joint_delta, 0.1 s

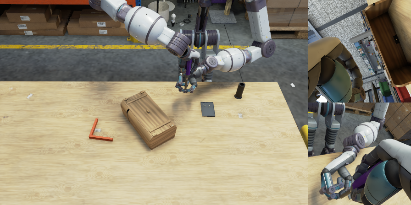R joints 106 51 -108 111 127 -69 -83, 498 -146 326, 2 -2 -100, -64 77 -3, 19, tips 23 37 153, 33 76 154, 9 78 155. L joints 17 26 -59 117 -42 -19 -17, 502 -146 181, 98 -17 -12, 15 98 -14, 0, tips 24 -50 133, 28 -65 135, 9 -54 85. Torso joints 565. Base. Camera 1587 -331 1260, -68 1 -73, 1 100 1

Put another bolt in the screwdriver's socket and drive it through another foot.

R509497500498512495503485t501516495i499494498m500492497 L497499501497499502502500t500498499i500500500m500500499 T501
